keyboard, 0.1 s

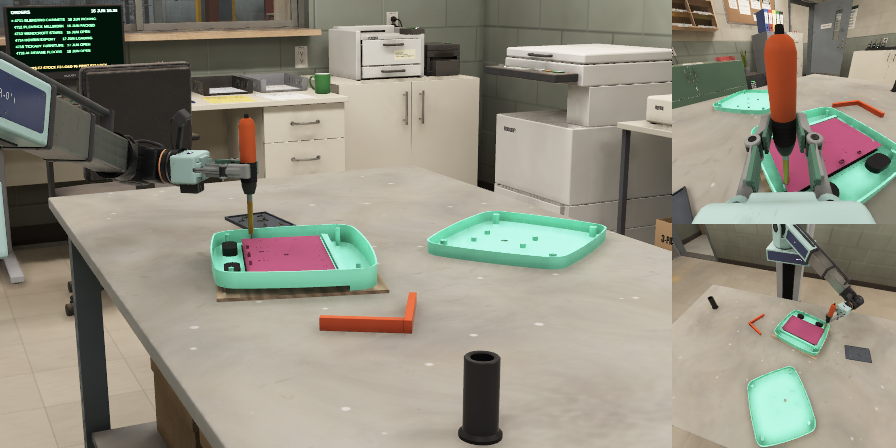R -167 314 1743, 96 0 -28, -28 1 -96, 30. Base. Camera 473, 0 23 97, 100 1 0

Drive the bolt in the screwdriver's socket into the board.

> x28
